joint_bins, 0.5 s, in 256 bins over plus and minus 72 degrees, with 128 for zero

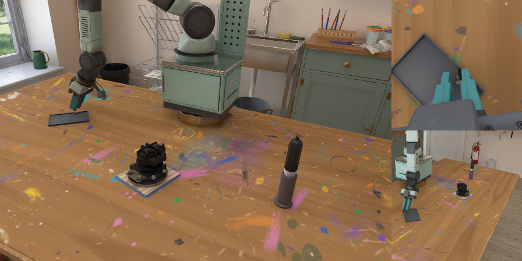R joints 55 55 1 122 31 -26 -5, 235 -444 43, 7 -48 -87, -99 -15 1, 16. Camera 1057 463 545, -80 -37 -47, -43 90 3

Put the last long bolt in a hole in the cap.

129 137 133 130 126 102 133 41
